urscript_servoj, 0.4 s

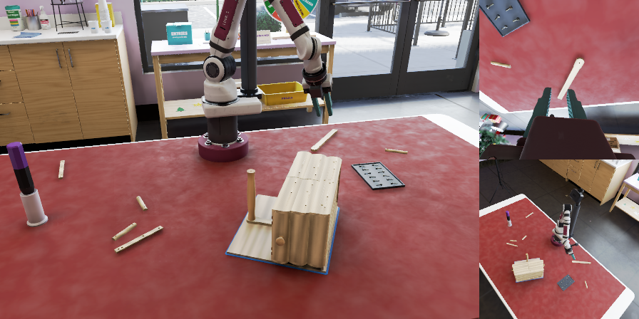R joints -52 13 132 35 46 31, 101 311 150, -30 37 -88, -52 -84 -17, 25. Camera 1202 -152 570, -88 15 -45, 18 98 -2
servoj([-0.9025, 0.2293, 2.2975, 0.6157, 0.7992, 0.5465])
rq_move(175)

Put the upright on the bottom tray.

servoj([-1.1990, 0.4210, 2.3324, 0.9703, 0.5107, 0.7145])
